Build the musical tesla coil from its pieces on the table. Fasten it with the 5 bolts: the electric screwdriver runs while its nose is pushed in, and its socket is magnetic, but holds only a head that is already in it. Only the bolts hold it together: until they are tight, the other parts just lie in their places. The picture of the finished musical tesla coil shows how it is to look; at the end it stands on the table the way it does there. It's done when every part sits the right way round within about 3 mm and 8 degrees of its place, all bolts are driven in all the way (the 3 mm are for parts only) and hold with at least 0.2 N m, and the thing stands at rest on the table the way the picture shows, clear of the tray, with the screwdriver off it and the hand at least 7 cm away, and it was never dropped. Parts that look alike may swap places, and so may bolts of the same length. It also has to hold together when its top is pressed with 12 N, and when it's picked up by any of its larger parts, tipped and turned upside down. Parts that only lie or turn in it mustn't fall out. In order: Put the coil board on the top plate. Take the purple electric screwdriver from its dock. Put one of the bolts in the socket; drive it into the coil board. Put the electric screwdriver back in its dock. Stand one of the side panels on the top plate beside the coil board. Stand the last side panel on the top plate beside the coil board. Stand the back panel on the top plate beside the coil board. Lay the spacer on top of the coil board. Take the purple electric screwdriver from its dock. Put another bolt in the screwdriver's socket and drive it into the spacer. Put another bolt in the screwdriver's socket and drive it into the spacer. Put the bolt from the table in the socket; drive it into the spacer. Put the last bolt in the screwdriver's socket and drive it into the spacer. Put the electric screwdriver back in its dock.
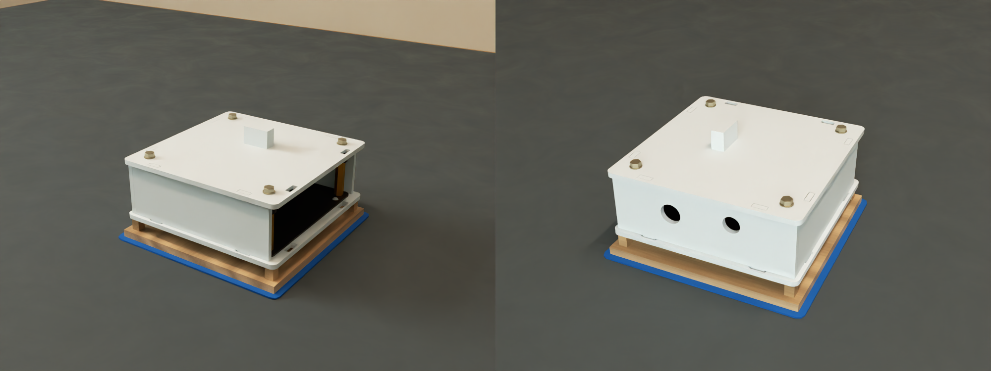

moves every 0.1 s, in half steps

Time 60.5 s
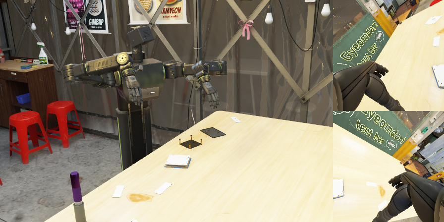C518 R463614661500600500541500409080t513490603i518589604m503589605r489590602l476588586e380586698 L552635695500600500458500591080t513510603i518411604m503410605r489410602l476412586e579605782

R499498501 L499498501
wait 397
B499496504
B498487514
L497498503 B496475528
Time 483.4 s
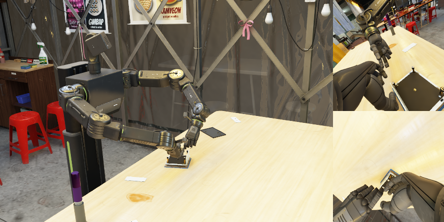C518 R514672652538501593500600499022t512522604i520556605m505557605r492534556l482533550e424627615 L520681666476597510533499594026t512487592i513434592m505463562r491466556l482467550e513611746

R509446410500498500500 L437508468i500498500
R495442398500498500500 L425510461500496500500
R470446394500496500500 L418512459t500500499
R445454398 L414512457500496500500t501500499
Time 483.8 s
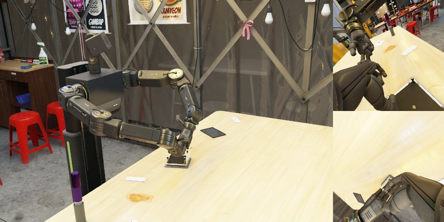C518 R514664637537501593500600499022t512522604i520556605m505557605r492534556l482533550e425623615 L510683661476597510532498595029t512489591i513432592m505463562r491466556l482467550e512609743

R423462405501494499500 L412510459500496500500
R405472416 L411510457500496500500t501500500
R389484431500494500500 L411512457499496499500
R377492445500494500500e397488446 L412514456
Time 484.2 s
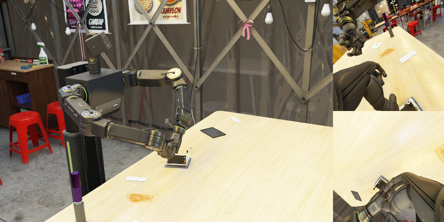C518 R501659623534500594500600500022t512522604i520556605m505557605r492534556l482533550e414621607 L496685654476597509530498595029t513489591i513432592m505463562r491466556l482467550e510607737

R371502459 L414512457499496501500
R368508470500494500500 L416512460499496501500
R368516481 L419512461
R366520491501496501500 L418514459500496500500
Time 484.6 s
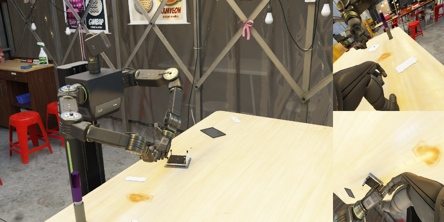C518 R481660617532501595500600499022t512522604i520556605m505557605r492534556l482533550e395619600 L483687647476597509528499596029t513489591i513432592m505463562r491466556l482467550e507605728

R364526498501496501500 L415514459500496500500
R364528504 L415512459
R365534511500494500500 L415512459499496499500
R368538517e394494504 L416514460499496499500
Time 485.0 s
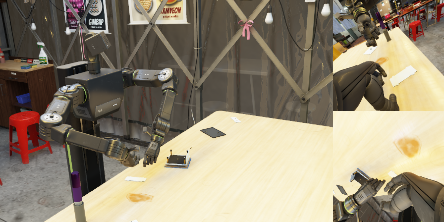C518 R460664617531500595500600500022t512522604i520556605m505557605r492534556l482533550e375620598 L469690640475597508526498597029t513489591i513432592m505463562r491466556l482467550e500603717

R373540523 L423512465499496499500e454500442
R383538527 L433512469
R404530527 L450506479
R429522520 L467504485499498501500
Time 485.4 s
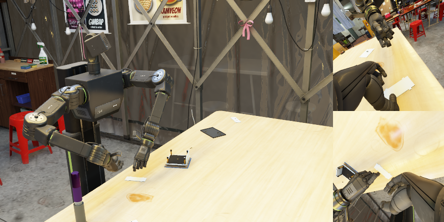C518 R441670620530500595500600500022t512522604i520556605m505557605r492534556l482533550e360619600 L458692635476597508525498597029t513489591i513432592m505463562r491466556l482467550e493602709

R456512514501498501500 L482500492
hold
hold
hold
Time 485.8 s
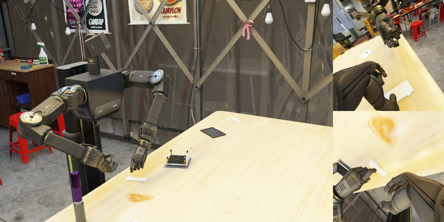C518 R436672622529500596500600500022t512522604i520556605m505557605r492534556l482533550e355619601 L456692633475597507524499597029t513489591i513432592m505463562r491466556l482467550e492603707

hold
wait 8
L500502503e503508500
L498508504
L498520504e503524500
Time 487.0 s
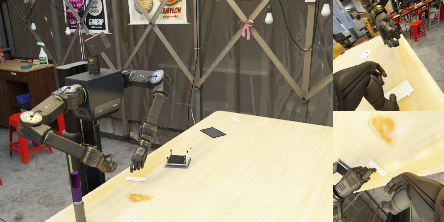C518 R436672621529500596500600500022t512522604i520556605m505557605r492534556l482533550e356618601 L456692633475597507524499597029t513489591i513432592m505463562r491466556l482467550e492603707

L500534506
L501546504499498499500
L500552506
L500550506e497548497
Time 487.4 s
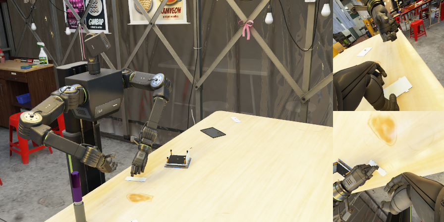C518 R436672622529500596500600500022t512522604i520556605m505557605r492534556l482533550e356618601 L456699634475597507523499597029t513489591i513432592m505463562r491466556l482467550e492608706

Re504498499 L500540503
L500526503
L500512503
hold
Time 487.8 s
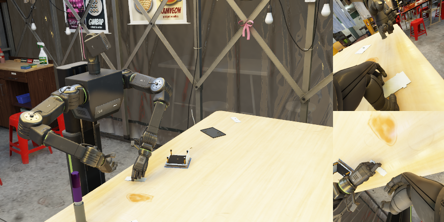C518 R436672621529500596500600500022t512522604i520556605m505557605r492534556l482533550e356618601 L456704634475597507523499597029t513489591i513432592m505463562r491466556l482467550e492613706

hold
hold
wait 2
L500500503
L500502503
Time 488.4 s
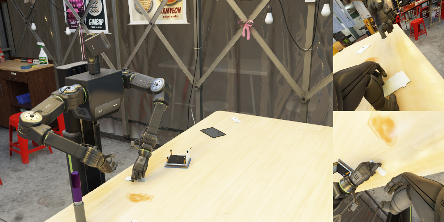C518 R436672622529500596500600500022t512522604i520556605m505557605r492534556l482533550e356618601 L456705634475597507523499597029t513489591i513432592m505463562r491466556l482467550e492613706

L500504503
L500504503
L500506503
L498506504
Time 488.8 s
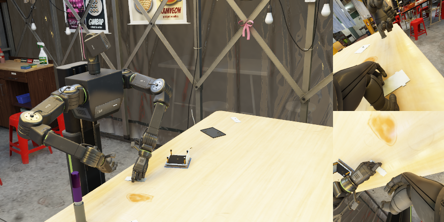C518 R436672622529500596500600500022t512522604i520556605m505557605r492534556l482533550e356618601 L456706634475597507523499597029t513489591i513432592m505463562r491466556l482467550e492614706

L498506504
L500498503
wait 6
L498500504
hold
L498502504
Lt500496500i500504500
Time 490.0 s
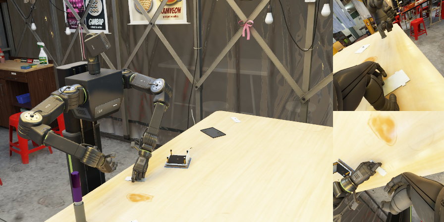C518 R435672622529500596500600500022t512522604i520556605m505557605r492534556l482533550e356618601 L456706634475597507523499597029t513489591i513431592m505463562r491466556l482467550e492614706

Lt500497500i500502500
Li500503500m500500498r500500498l500500499
L499500501t500497500m500500497l500500498
Li500502500r500500497
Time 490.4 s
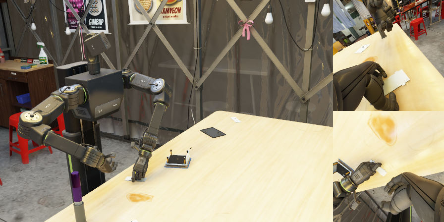C518 R435672622529500596500600500022t512522604i520556605m505557605r492534556l482533550e356618601 L456706634475597507523499597025t513486591i513434591m505463560r491466554l482467548e492614706

Lm500500497l500500498
hold
Lt500499500i500502500r500499498l500499499
hold
Lt500499500
Lt500498500i500501500
Li500501500
L500500503
Lt501498500i500502500
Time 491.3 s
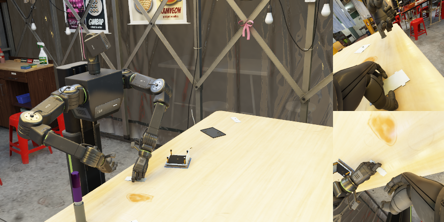C518 R435672622529500596500600500022t512522604i520556605m505557605r492534556l482533550e356618601 L456706634475597507523499597020t513483590i514437591m505463558r492466551l482466547e492614706

L504500499
L513500493
L526500484t500498500i500502500
L540500476
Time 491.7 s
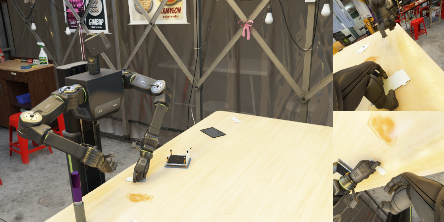C518 R435672622529500596500600500022t512522604i520556605m505557605r492534556l482533550e356618601 L458706632475597507523499597018t514482591i514439591m505463558r492466551l482466547e492616707

L552500468
L556500467t500498499
L548500472
L536500480500498500500
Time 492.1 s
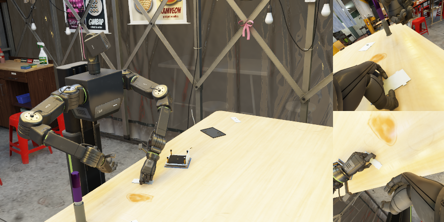C518 R436672622529500596500600500022t512522604i520556605m505557605r492534556l482533550e356618601 L466706627475597507523499597018t514482590i514439591m505463558r492466551l482466547e492623709

L522500488i500502500
hold
hold
hold
hold
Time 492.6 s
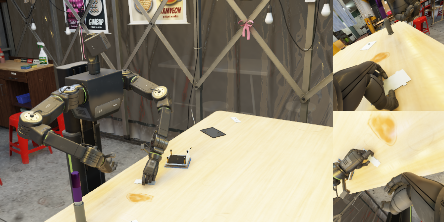C518 R435672622529500596500600500022t512522604i520556605m505557605r492534556l482533550e356618601 L468706626475597507522499597018t514482590i514439591m505463558r492466551l482466547e492625708

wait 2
R501498501 L500498503
R506500500 L500494503
R516502496 L500486503
R529506492 L500476503e507492504
R541510491 L500464503t500497500
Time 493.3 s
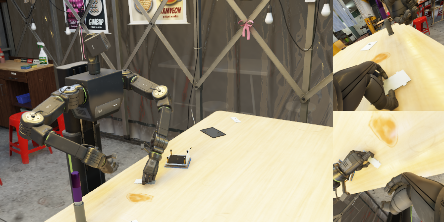C518 R437673621529500596500600500022t512522604i520556605m505557605r492534556l482533550e358618600 L468704626475597507522499597018t514482590i514439592m505463558r492466551l482466547e492624709

R553512489 L500452503e512482510
R558514486 L499444501
R560512485 L499438501
R560514485 L499436501i501503499
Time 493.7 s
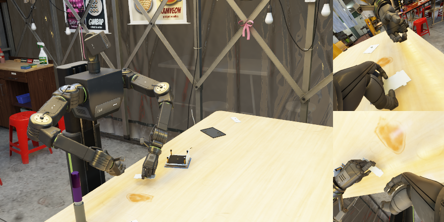C518 R446675618529499596500600501022t512522604i520556605m505557605r492534556l482533550e367620599 L469697625476597507522499597017t514481591i514439592m505463558r492466551l482466547e495619710

R560514485499498499500 L499434501
R559516484 L497434503
R557516485 L497438503
R549514487 L498446504
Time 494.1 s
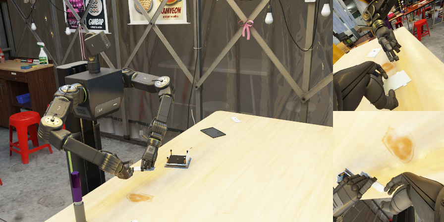C518 R455678615528499596500600501022t512522604i520556605m505557605r492534556l482533550e378623599 L468687625476597507522499597017t514481591i514439592m505463558r492466551l482466547e496611711

R537510493 L498458504
R524506497 L498470504
R513502499
hold
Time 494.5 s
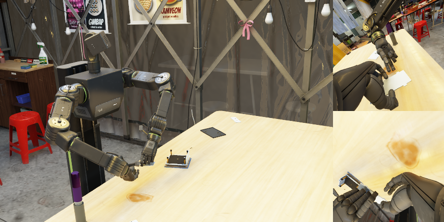C518 R460679613528499596500600500022t512522604i520556605m505557605r492534556l482533550e383625599 L468681625475597507522499597017t514481591i514439592m505463558r492466551l482466547e497607712

hold
hold
R500498503
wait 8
R500500508500500497500
R501502516500500494500
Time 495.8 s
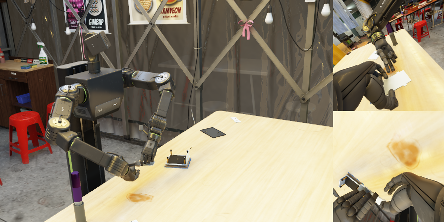C518 R461679614528500596500600500022t512522604i520556605m505557605r492534556l482533550e384625599 L468681625475597507522499597017t514481591i514439592m505463558r492466551l482466547e497607712

R503504524500502492500
R505506531499502490500
R506504538499502490500
R509502541
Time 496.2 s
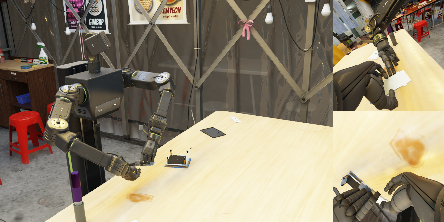C518 R462680617529498596505600500022t512522604i520556605m505557605r492534556l482533550e382626599 L468681625475597507522499597017t514481591i514439592m505463558r492466551l482466547e497607712

R509498538
R507498534
R506498527
R502498520
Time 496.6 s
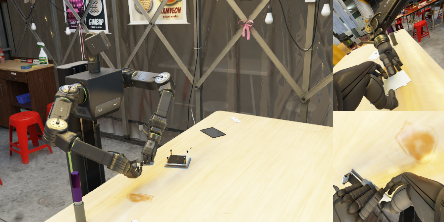C518 R463680623529498596507600500022t512522604i520556605m505557605r492534556l482533550e381626599 L468681625475597507522499597017t514481591i514439592m505463558r492466551l482466547e497607712

R501498513 Li500503499
hold
hold
hold
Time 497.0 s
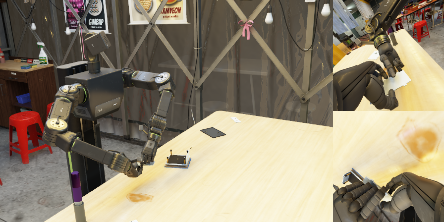C518 R463680624529498596507600500022t512522604i520556605m505557605r492534556l482533550e381626599 L468681625475597507522499597017t514481591i514439592m505463558r492466551l482466547e497607712

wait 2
Rt500502500i500498500m500497500
Rt500505500i500496500m500495500
hold
Rt500504500i499496500m500495500
Rt500504500i499496500m500495500
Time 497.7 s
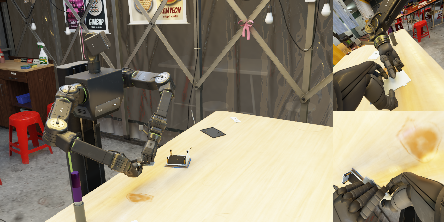C518 R463680624529498596507600500013t512527604i520552605m505552605r492534556l482533550e381626599 L468681625475597507522499597017t514481591i514439592m505463558r492466551l482466547e497607712

Rt500504500i500496500m500495500
Rt500504500i500496500m500495500
Rt500504500i500496500m500495500
Rt500504500i500496500m500495500
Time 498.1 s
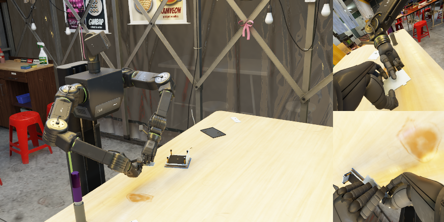C518 R463680624529498596507600500004t512531604i520548605m506547605r492534556l482533550e381626599 L468681625475597507522499597017t514481591i514439592m505463558r492466551l482466547e497607712

Rt500504500i500495500m500496500
Rt500501500i500499500m500499500
Rt501506498i499498499m499498498r500500498l501500499 Li500502499
Rl501500498
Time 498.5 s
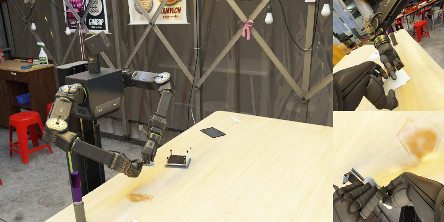C518 R463680624529498596507600500001t513532605i520546606m505544606r492534556l482533549e381626599 L468681625475597507522499597017t514481591i514439591m505463558r492466551l482466547e497607712

Rt501507498i499496499m500495498r500500497
Rt500506498l500500498
Rr500500498
Rm499496499r500500498l500501498
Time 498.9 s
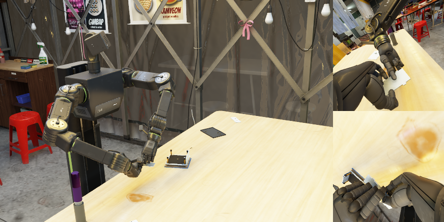C518 R463680624529498596507600500000t513532605i520545606m506543606r492534552l482533547e381626599 L468681625475597507522499597017t514481591i514439591m505463558r492466551l482466547e497607712

hold
Rr499501498
Lt500498500
Rm500497498 Lt500499500i500501500
Lt500501500i500499500
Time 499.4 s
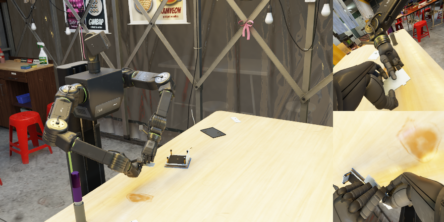C518 R463680624529498596507600500000t513532605i520545606m505543606r491535550l482534546e381626599 L468681625475597507522499597017t514481591i514439591m505463558r492466551l482466547e497607712

Lt500502500i500498500
Lt500503500i500497500
Lt500503500i500497500
Lt499505500i499494500m500500501r500500501
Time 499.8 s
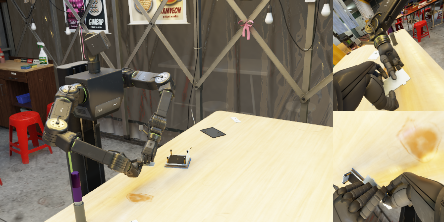C518 R463680624529498596507600500000t513532605i520545606m506543606r491535550l482534546e381626599 L468681625475597507522499597020t514483591i514437591m505463558r492466551l482466547e497607712

Lt498506500m500500502r500500502l500500501
Lm500500503r500501502
Lm500500503r500501502l500500501
Lt501501500r500500502l500500501
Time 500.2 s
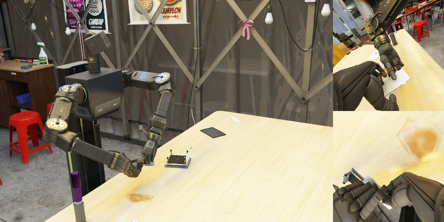C518 R463680624529498596507600500000t513532605i520545606m506543606r491535550l482534546e381626599 L468681625475597507522499597029t513490591i513432591m505463562r492466554l482466548e497607712

Lr500500502l500500501
Lm500500501l500500501
hold
Ll501501502
hold
Ll500501501
hold
hold
Ll501500500
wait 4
R499498501 L499494501
R499498499 L500486503
R497498494 L500470503
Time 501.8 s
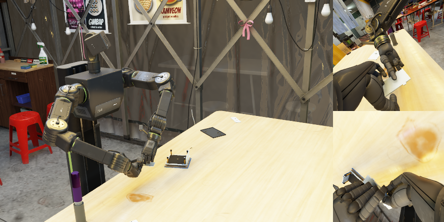C518 R463680624529498596507600500000t513532605i520545606m506543606r491535550l482534546e381626599 L468680625475597507522499597029t513490591i513432591m505463562r492466555l482467550e497607712

R496498487 L501454501
R495498483t499506498 L501436499
R494500481499498499500 L501424499497502503500
R495498486496496496500 L499410496490502507500
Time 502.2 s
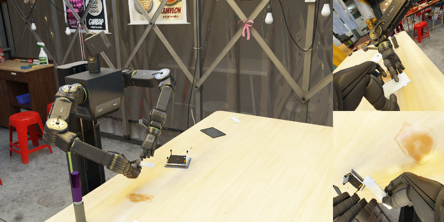C518 R463680621529498596507600500000t512532605i520545606m506543606r491535550l482534546e381626599 L469672625475597507522499597029t513490591i513432591m505463562r492466555l482467550e497602713

R500498494492492494500 L496394496481502512500
R507496507483488491500 L492382494473502517500
R515492522478484488500t500507498 L489374488467502523500
R519490532475480485500 L492374486461500526500
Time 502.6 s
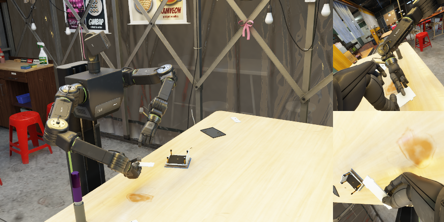C518 R463680621523504597511599493000t512532605i520545606m506543606r491535550l482534546e382626599 L468655623468595495523513596029t513490591i513432591m505463562r492466555l482467550e501597718

R523490536471478483500 L499378487458496525500
R523490539469478482500 L512384489457490524500e525504545
R524488540469478482500e523480498 L523392492455486523500e523496545
R523488542469476482500 L536398494457480518500
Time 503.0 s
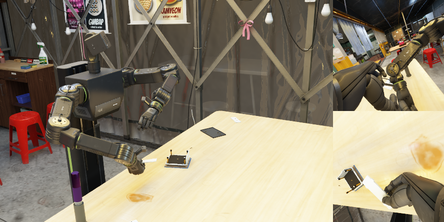C518 R467679627512518598522596480000t512532605i520545606m506543606r491535550l482534546e384623599 L468636620457586473516537591029t513490591i513432591m505463562r492466555l482467550e505597725

R523488542469476482500 L547406497457476516500e521492546
R524492543469476482500 L561416503461470511500
R524492543469476482500 L575424510464464509500
R524492543469476482500 L587436517470460506500
